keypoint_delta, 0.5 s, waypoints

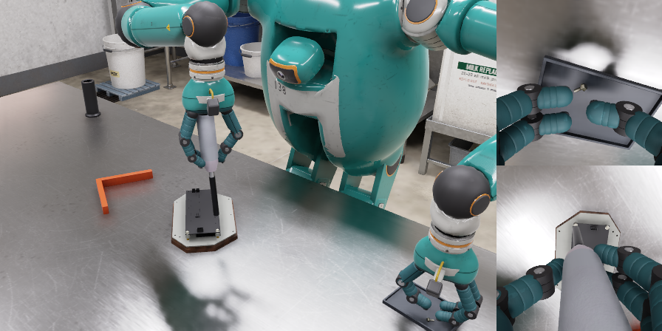R -72 419 828, 0 100 -6, -97 -1 -23, 18, tips 0 -18 143, 12 20 145, -12 16 145. L 290 589 610, 3 100 9, -84 -2 55, 10, tips 0 14 129, 12 -13 131, -12 -13 131. Base. Camera 608, 0 47 88, 100 1 0

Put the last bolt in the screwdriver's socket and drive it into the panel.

R516497487470501510499499517t500526486i500473487m500482493 L500500500t500500500i500500500m500500500
